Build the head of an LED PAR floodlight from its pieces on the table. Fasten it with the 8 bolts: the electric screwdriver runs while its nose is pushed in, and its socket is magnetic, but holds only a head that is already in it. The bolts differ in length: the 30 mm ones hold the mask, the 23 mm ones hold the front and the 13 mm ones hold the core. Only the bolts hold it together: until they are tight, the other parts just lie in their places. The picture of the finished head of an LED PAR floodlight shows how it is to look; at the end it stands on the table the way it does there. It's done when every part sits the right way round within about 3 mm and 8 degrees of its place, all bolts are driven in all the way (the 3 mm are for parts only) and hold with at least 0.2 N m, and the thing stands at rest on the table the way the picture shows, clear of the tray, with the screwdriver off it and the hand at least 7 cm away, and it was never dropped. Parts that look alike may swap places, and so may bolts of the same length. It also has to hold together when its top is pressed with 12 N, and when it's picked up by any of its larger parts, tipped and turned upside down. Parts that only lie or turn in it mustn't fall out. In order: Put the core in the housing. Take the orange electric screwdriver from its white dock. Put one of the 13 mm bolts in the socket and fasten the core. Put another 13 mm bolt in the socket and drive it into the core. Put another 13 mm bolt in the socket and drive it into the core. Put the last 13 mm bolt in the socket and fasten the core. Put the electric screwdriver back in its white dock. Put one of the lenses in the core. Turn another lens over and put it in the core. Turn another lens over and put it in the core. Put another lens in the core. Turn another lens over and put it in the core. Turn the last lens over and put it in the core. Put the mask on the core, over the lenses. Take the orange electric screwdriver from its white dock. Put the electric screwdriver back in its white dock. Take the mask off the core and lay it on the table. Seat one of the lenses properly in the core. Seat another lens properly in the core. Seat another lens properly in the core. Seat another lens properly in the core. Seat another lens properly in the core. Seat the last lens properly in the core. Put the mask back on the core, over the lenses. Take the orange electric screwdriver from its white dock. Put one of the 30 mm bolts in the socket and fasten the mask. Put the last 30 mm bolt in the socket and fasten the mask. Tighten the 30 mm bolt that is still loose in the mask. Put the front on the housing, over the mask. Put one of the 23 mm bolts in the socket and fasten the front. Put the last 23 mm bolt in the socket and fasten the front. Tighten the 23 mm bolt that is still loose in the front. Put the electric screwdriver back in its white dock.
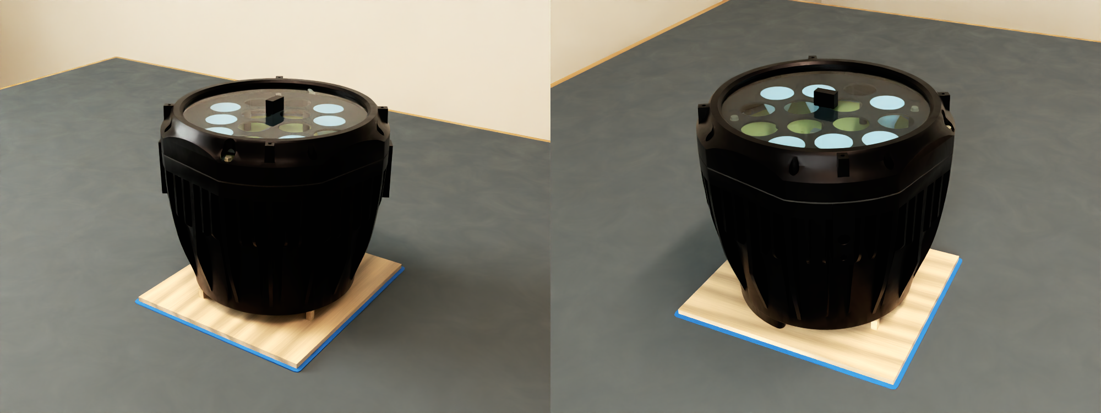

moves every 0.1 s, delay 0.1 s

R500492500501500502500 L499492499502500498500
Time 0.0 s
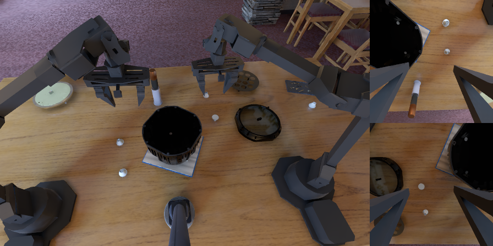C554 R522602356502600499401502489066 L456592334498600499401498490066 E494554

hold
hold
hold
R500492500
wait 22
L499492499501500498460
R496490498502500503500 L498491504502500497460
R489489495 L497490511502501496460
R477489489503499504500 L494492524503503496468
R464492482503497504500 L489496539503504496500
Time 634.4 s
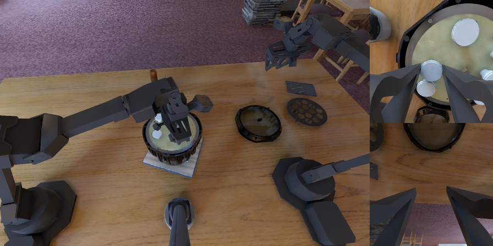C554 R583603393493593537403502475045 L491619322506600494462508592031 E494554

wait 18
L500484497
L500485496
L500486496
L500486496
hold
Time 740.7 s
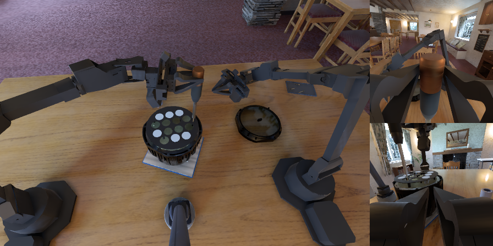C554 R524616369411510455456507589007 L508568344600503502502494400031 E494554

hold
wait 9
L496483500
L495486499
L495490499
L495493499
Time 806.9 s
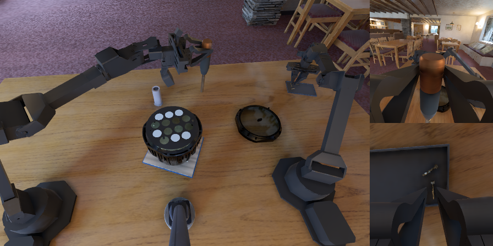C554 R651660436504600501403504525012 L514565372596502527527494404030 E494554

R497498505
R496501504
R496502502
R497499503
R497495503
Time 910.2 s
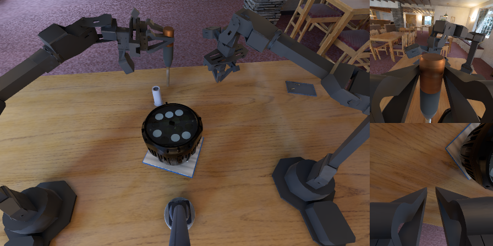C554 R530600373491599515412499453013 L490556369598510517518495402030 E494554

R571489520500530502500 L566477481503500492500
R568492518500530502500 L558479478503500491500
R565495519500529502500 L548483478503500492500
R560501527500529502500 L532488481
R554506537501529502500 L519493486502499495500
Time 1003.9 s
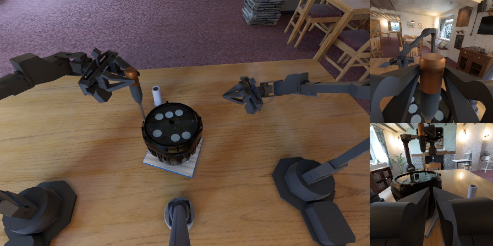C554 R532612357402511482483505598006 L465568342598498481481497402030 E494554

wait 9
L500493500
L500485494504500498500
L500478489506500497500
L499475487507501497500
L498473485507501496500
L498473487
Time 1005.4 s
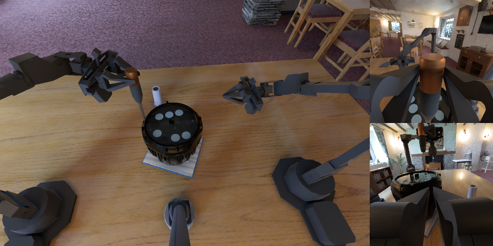C554 R532612357402511482483505598006 L466567342598499481481498402030 E494554

hold
hold
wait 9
L498481493
L497488498502500497500
L497495503500499498500
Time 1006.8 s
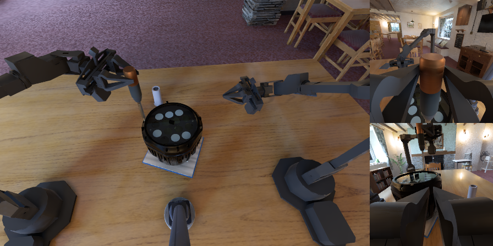C554 R532612357402511482483505598006 L465566341598499481481500402030 E494554

L496498505499498499500
L496500506
L498497503
L501493499501500498500
L502491496
L502491495501501497500
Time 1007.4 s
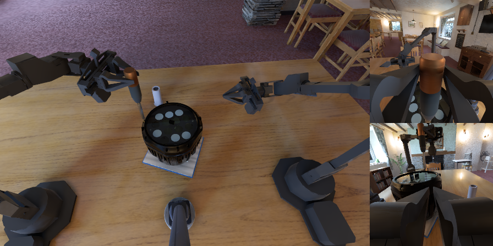C554 R532612357402511482483505598006 L465568342598500483483498402030 E494554

L501490497
L499490500501500497500
L497490502501499497500
L497490503
L499491501
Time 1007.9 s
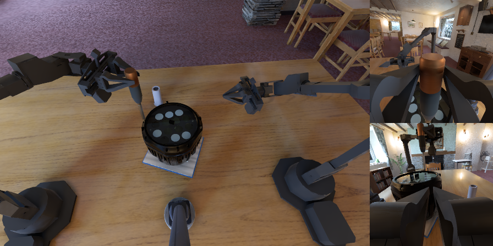C554 R532612357402511482483505598006 L465568342598499482482498402030 E494554

L501491498501500498500
L502491497501501498500
hold
L501492498
L499492501501500498500
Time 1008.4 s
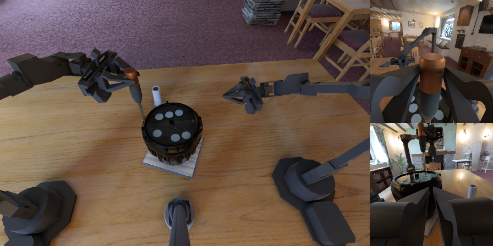C554 R532612357402511482483505598006 L465568342598499482482497402030 E494554

L498492503501499498500
hold
L499493502
L502494500501500498500
hold
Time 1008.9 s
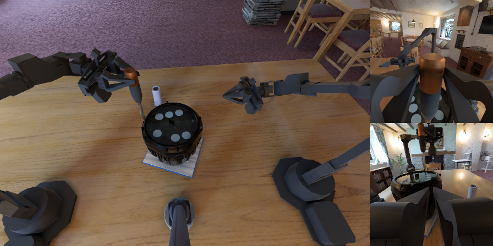C554 R532612357402511482483505598006 L465568342598499482482497402030 E494554

L503495499501501499500
L502495498501501499500
L502495498
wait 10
L502493497502501499500
L500485493504501498500
L499479490506501497500
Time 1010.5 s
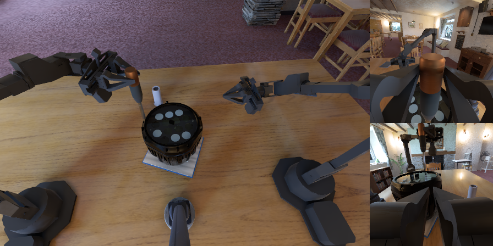C554 R532612357402511482483505598006 L465568343598498482482497402030 E494554

L498476488
L498474488507501496500
L498474489
hold
hold
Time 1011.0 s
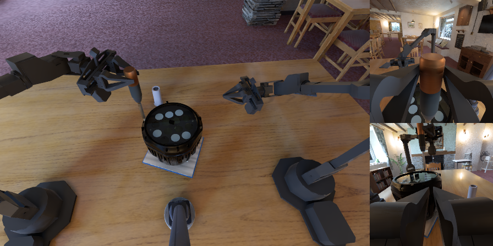C554 R532612357402511482483505598006 L465566341598499482482499402030 E494554

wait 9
L498480493
L496484495503499497500
L494487497502499497500
L493488498501498497500
L494490499
L498490499501499498500
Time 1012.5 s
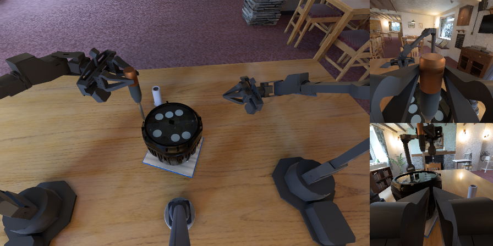C554 R532612357402511482483505598006 L465567342598499483483498402030 E494554

L501490498501501498500
L502490496
L501490497
L499489499501500497500
L498489502502499497500
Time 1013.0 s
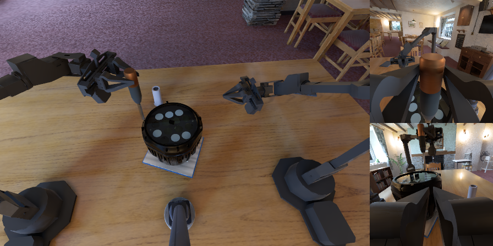C554 R532612357402511482483505598006 L465568342598499483483497402030 E494554

L497489503
L498489502
L499489500501500497500
L501489497
L502489496501501497500
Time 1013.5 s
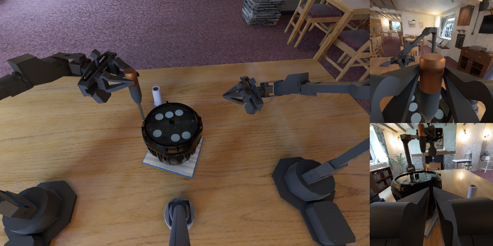C554 R532612357402511482483505598006 L465568342598499483483497402030 E494554

L501488497
L500489499501500497500
L498488502501499497500
L497488503
L497489503
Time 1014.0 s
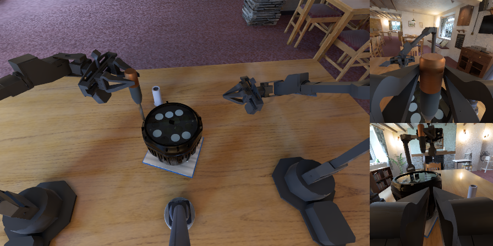C554 R532612357402511482483505598006 L465568342598499482482497402030 E494554

L498490501
L500490499501500498500
L502491498
L502492498
hold
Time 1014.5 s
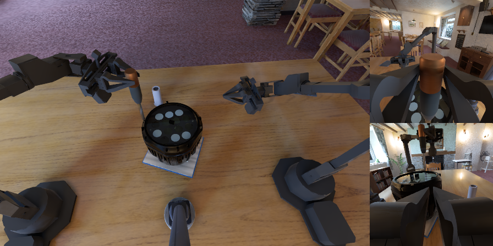C554 R532612357402511482483505598006 L465569343599500483483496402030 E494554

hold
hold
hold
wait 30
L501490498
L500491500
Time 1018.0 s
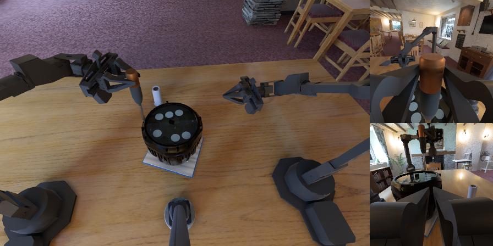C554 R532612357402511483483505598006 L465569343599500483483496402030 E494554

L499492503501500498500
L500495502500500498500
L502496500500500498500
L501492496
L500487492502501497500
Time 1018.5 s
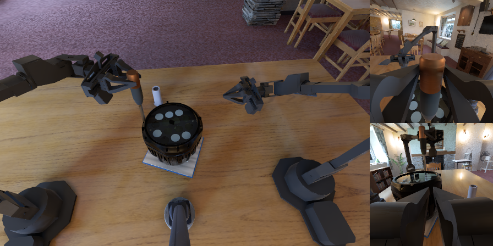C554 R532612357402511483483505598006 L466570343598500483483495402030 E494554

L500485489
L499484488
L499484487
L499484487
L499484490
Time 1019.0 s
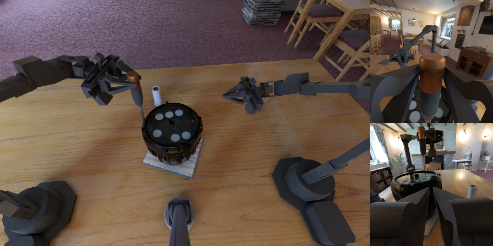C554 R532612357402511483483505598006 L466571342598500482482494402030 E494554

L499485494
L499485497
L499486500502500497500
L499486501
L499486502
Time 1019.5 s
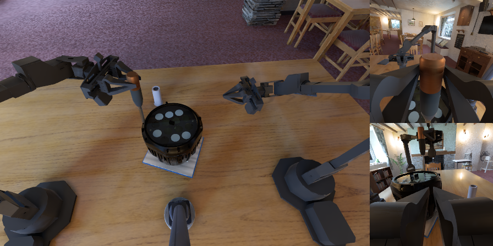C554 R532612357402511483483505598006 L466571342598500482482494402030 E494554

hold
hold
hold
hold
hold
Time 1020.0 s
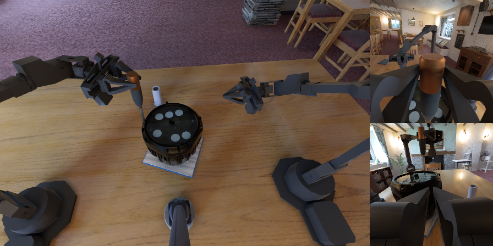C554 R532612357402511483483505598006 L466571342598500482482494402030 E494554

hold
hold
hold
hold
hold
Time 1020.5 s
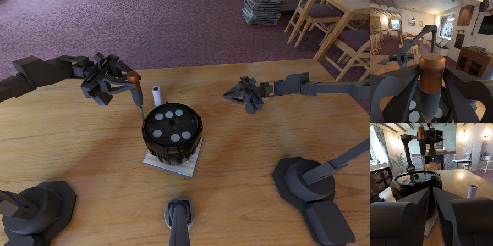C554 R532612357402511483483505598006 L466571342598500482482494402030 E494554

hold
hold
hold
hold
hold
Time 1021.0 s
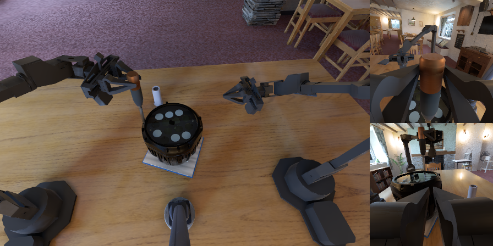C554 R532612357402511483483505598006 L466571342598500482482494402030 E494554

hold
hold
hold
hold
hold
hold
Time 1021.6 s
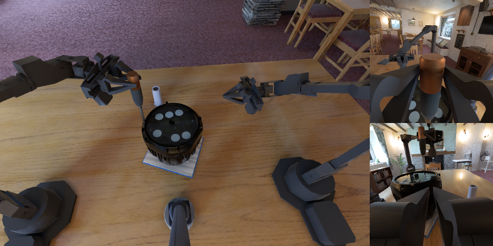C554 R532612357402511483483505598006 L466571342598500482482494402030 E494554

hold
hold
hold
hold
hold
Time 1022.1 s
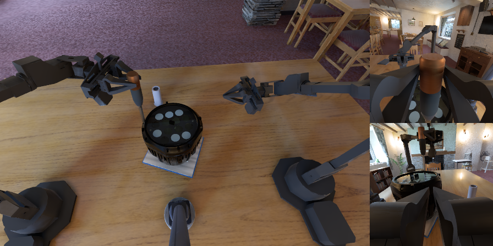C554 R532612357402511483483505598006 L466571342598500482482494402030 E494554

hold
hold
hold
hold
hold
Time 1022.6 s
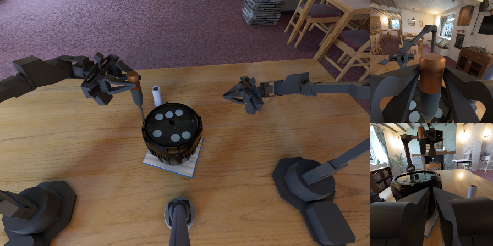C554 R532612357402511483483505598006 L466571342598500482482494402030 E494554

hold
hold
hold
hold
hold
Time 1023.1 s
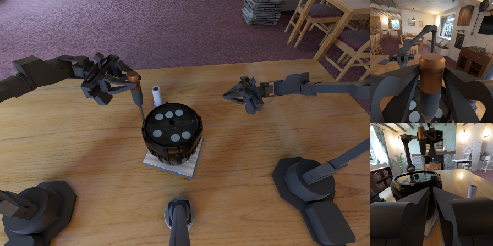C554 R532612357402511483483505598006 L466571342598500482482494402030 E494554

hold
hold
hold
hold
hold
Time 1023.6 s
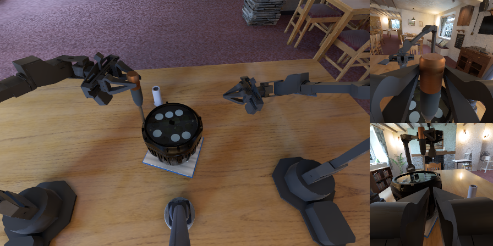C554 R532612357402511483483505598006 L466571342598500482482494402030 E494554

hold
hold
hold
hold
hold
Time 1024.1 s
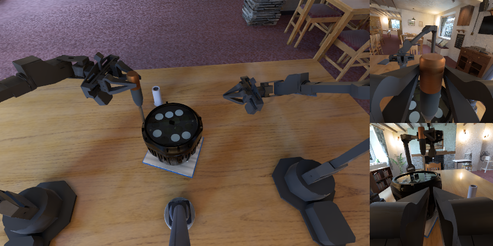C554 R532612357402511483483505598006 L466571342598500482482494402030 E494554

hold
hold
L498485499
L496484497503499496500
L495484495504499496500
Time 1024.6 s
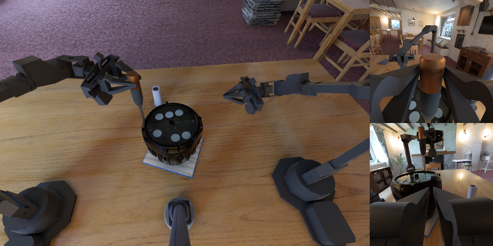C554 R532612357402511483483505598006 L466571342598500482482494402030 E494554

L494484494
L493484493505499495500
L493484492505499495500
L493484493505499495500
L493484493505499495500
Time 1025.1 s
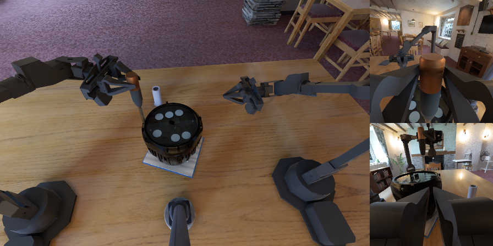C554 R532612357402511483483505598006 L465571341598499482482497402030 E494554

L493484494505499495500
L494484494
hold
hold
hold
